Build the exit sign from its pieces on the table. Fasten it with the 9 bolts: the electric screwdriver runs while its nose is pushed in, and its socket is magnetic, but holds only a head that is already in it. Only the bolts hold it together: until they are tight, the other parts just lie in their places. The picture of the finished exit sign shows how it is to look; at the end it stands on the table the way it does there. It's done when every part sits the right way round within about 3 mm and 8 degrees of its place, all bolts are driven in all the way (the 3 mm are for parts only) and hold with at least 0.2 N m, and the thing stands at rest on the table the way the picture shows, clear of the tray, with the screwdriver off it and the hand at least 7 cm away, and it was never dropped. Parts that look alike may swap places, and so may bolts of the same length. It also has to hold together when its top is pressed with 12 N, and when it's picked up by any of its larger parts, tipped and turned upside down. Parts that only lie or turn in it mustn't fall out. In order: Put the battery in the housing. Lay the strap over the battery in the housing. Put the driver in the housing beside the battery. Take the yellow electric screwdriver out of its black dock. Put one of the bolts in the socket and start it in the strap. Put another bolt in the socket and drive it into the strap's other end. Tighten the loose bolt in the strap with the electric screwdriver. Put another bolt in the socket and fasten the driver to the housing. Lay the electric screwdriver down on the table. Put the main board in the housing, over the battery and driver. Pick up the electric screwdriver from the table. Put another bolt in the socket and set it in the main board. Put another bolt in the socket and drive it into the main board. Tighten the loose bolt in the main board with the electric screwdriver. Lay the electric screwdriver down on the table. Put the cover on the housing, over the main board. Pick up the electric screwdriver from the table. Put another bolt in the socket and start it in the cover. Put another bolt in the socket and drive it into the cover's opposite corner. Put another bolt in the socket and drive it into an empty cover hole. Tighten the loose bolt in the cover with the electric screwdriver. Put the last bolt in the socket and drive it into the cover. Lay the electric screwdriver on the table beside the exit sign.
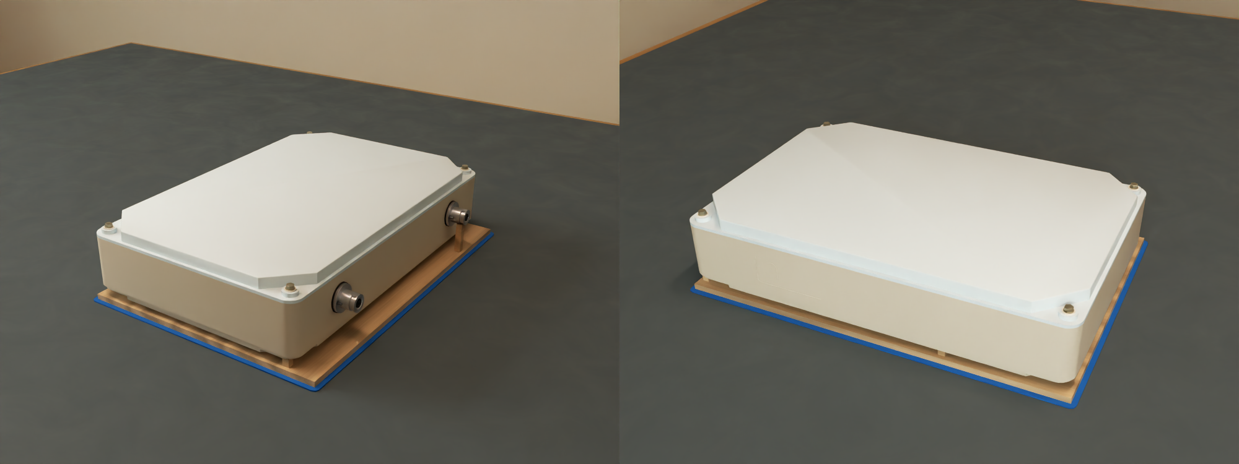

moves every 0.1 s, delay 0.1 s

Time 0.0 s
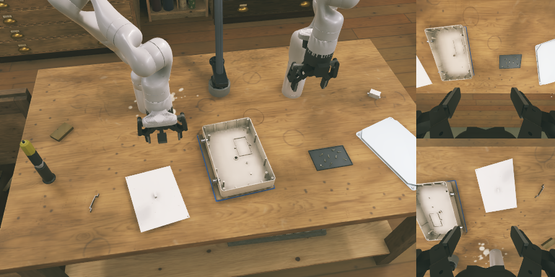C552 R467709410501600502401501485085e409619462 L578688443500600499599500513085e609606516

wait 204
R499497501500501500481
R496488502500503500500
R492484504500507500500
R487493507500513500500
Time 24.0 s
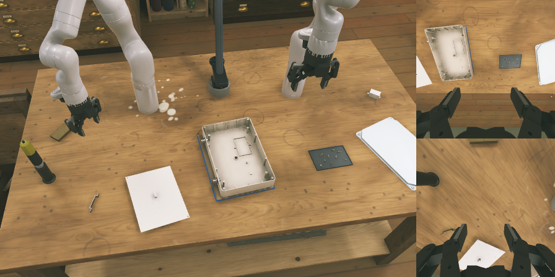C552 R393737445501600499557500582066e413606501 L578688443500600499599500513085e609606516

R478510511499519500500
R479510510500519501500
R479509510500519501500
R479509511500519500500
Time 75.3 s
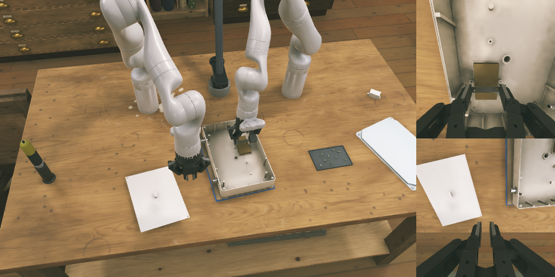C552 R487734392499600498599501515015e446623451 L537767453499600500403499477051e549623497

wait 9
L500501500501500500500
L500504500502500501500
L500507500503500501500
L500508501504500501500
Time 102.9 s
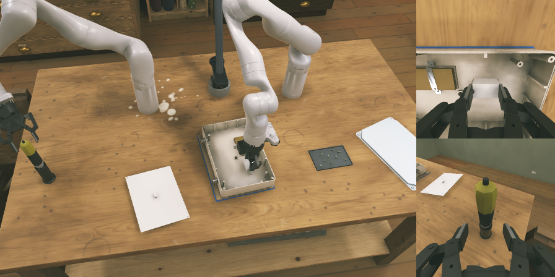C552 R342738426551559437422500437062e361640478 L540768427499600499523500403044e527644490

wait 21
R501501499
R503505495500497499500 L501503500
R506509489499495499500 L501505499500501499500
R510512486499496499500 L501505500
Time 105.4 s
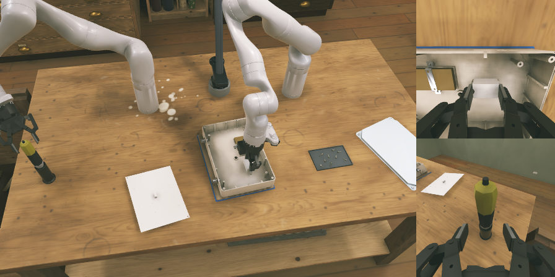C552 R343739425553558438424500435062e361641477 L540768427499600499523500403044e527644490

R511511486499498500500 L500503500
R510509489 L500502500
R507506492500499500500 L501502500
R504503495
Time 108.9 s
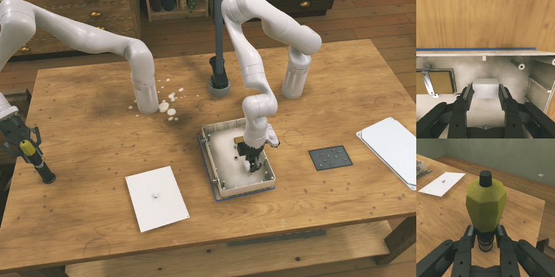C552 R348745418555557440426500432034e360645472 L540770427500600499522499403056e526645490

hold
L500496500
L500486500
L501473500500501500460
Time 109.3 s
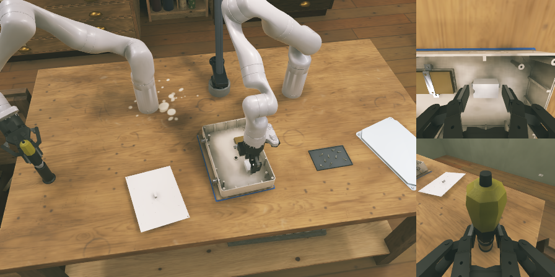C552 R348745418555557440426500432034e360645472 L540769427500600499522500403059e526645490

L506461501500503500460e511480514
L516463504500507500460
L528478507500513500460
L537494511500517500473
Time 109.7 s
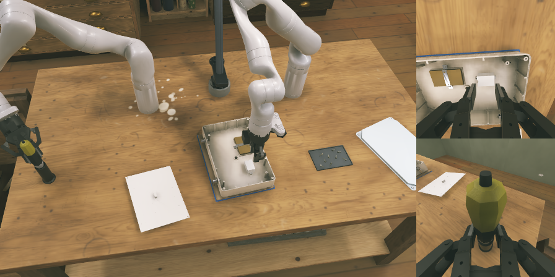C552 R348745418555557440426500432034e360645472 L545754428499600499515499401025e531637495

L539500512500519500500
L537502513500519500500
L539504513500519500500e533481495
L540503513500519499500
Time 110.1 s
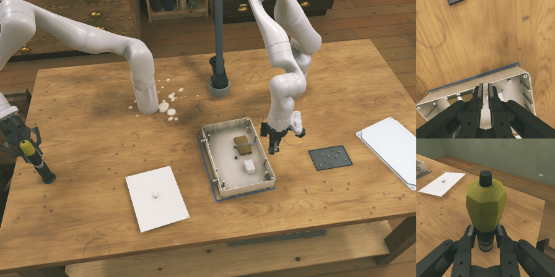C552 R348745418555557440426500432034e360645472 L561755433499600499487499401009e542629494

L540501511500518499500
L538501510500518500500
L538502510500518500500
L536502512500518500500
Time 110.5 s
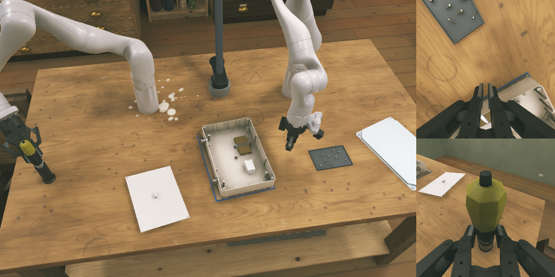C552 R348745418555557440426500432034e360645472 L579756438499600499460499408009e556622491

L536501511500517500500
L536501510500517500500
L536500511500517500500e531492498
L537500512500518499500e536491500
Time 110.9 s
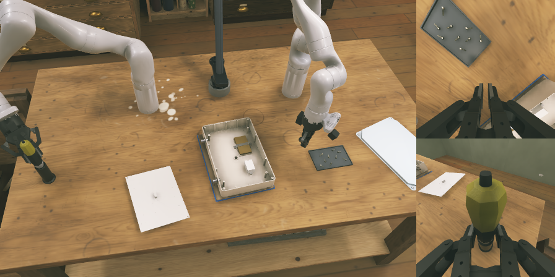C552 R348745418555557440426500432034e360645472 L594756442498600500438499422009e568618489

L536500510500518500500
L535501510500518500500
L535502511500518500500e533495500
L534504511500516500500e535496500
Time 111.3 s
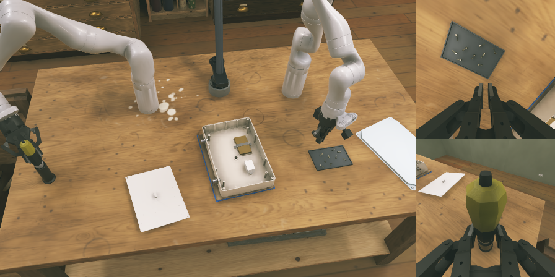C552 R348745418555557440426500432034e360645472 L610757446499600500419499442009e582615489

L524508508500510500500
L512509503500505500500
L504507501
hold
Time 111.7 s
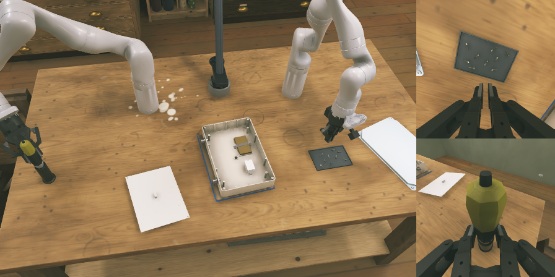C552 R348745418555557440426500432034e360645472 L618760449498600501412499453009e593615487

hold
hold
hold
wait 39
L501499499500503500500
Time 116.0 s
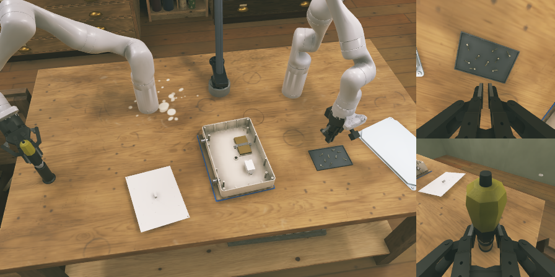C552 R348745418555558440426500432034e360645472 L619760449499600501412499453009e593615486

L503497498500508500500
L506498497500513500500
L508503496500517500500
L508507496501519500500
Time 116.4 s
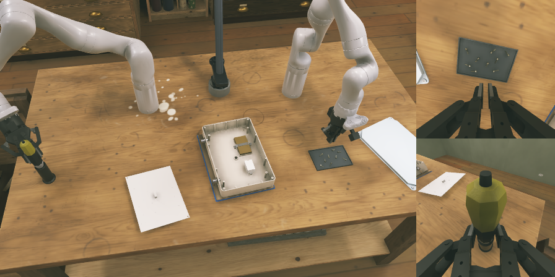C552 R348745418555557440426500432034e360645472 L620759448499600501406499466009e594615487

L509507496501519500500
L510507496501519500500
L510508496501519500500
L508508496501519500500
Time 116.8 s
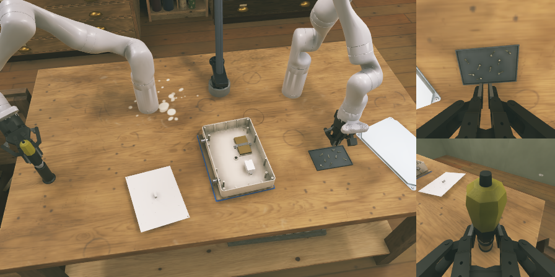C552 R348745418555557440426500432034e360645472 L624763446499600503400500494009e599617483

L508507495500519500500
L508508495501519500500
L508509495501519500500
L507511496500516500500
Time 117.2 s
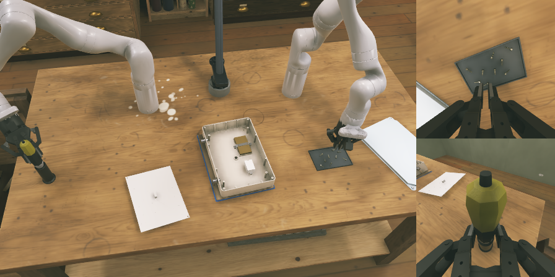C552 R348745418555557440426500432034e360645472 L628766443501600504403500523009e604619479

L505513498500510500500
L502511499
L500506499500501500500
hold
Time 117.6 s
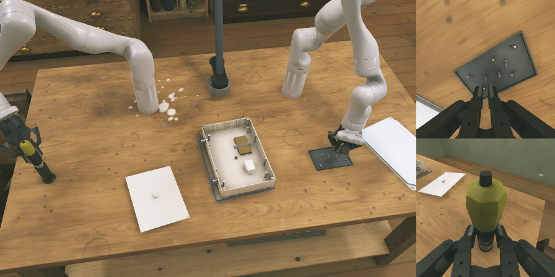C552 R348745418555557440426500432034e360645472 L630771442501600504406499535009e608622475

hold
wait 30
L500501500
L500505501
L500511502500499500500
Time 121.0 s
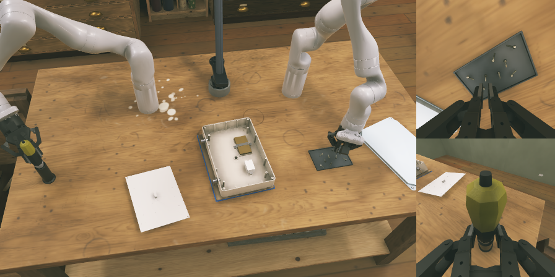C552 R348745418555557440426500432034e360645472 L629771442501600504406500535009e608622475

L500512502
L500509500
L500506499
L500504500
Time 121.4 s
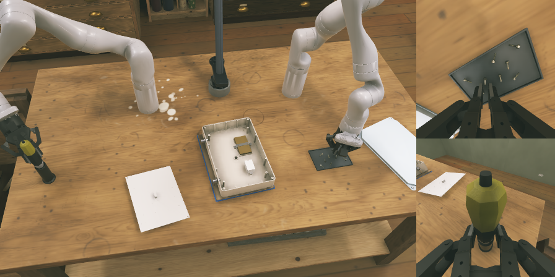C552 R348745418555557440426500432034e360645472 L629775443501600504406500534009e609624472

L500503501
L500502500
hold
hold
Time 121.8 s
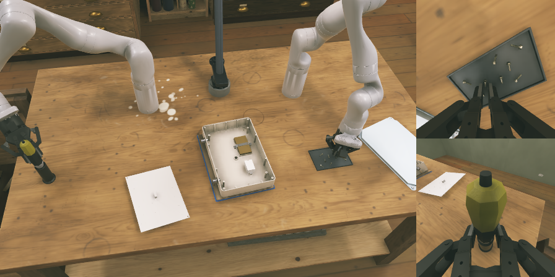C552 R348745418555557440426500432034e360645472 L629777443501600504406499534009e610625471

L501500500500499500491
hold
L500500500
hold
hold
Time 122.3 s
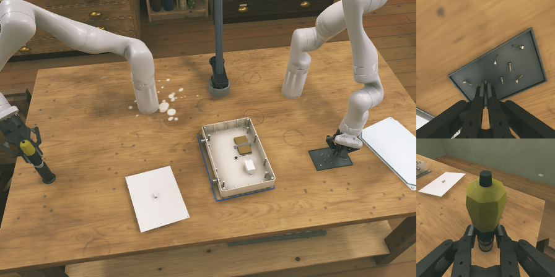C552 R348745418555557440426500432034e360645472 L630777443501600504406499533002e610625471

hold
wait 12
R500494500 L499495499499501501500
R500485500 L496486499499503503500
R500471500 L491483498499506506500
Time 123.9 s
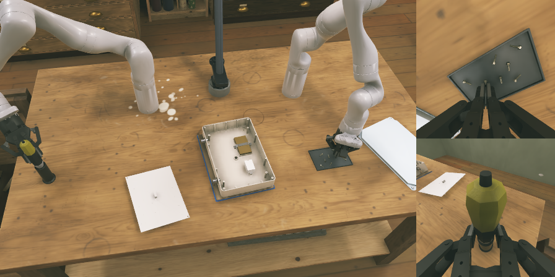C552 R348744418556557440426501432034e360645472 L629775442500600504406499534002e610625471

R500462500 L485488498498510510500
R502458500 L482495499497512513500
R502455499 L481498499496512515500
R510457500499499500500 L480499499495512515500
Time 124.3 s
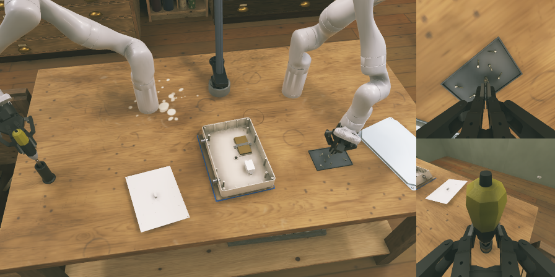C552 R349728418555558440426500433034e366637475 L622771442486599501413487548004e618622478

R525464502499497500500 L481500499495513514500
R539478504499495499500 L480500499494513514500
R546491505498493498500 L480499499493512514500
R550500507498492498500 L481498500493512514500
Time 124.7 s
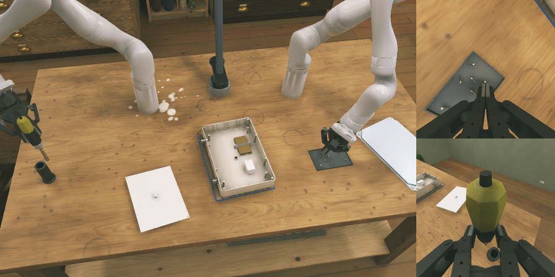C552 R360716419558557442430499429034e377627478 L614771441467594498428476565000e632625481

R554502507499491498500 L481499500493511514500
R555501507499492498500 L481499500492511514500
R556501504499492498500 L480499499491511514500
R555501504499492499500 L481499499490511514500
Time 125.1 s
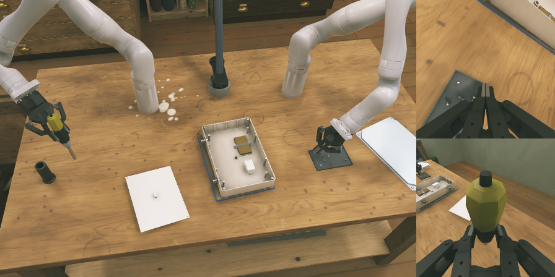C552 R383717422566554448438499421034e385621479 L605770441449586496445472579000e647630484

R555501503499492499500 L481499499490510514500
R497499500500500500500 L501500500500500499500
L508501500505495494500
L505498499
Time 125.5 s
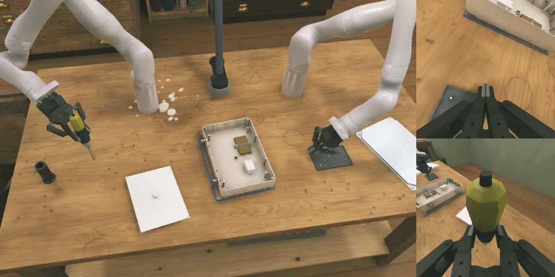C552 R392717422567554450441498419034e392618479 L601769440443582494453473584000e657637485

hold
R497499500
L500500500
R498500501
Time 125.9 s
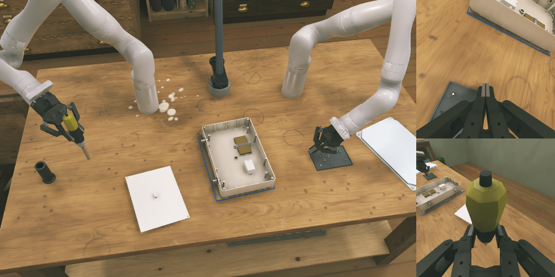C552 R392717422569553451442499418034e389619479 L602770440443582495451472583000e655635485

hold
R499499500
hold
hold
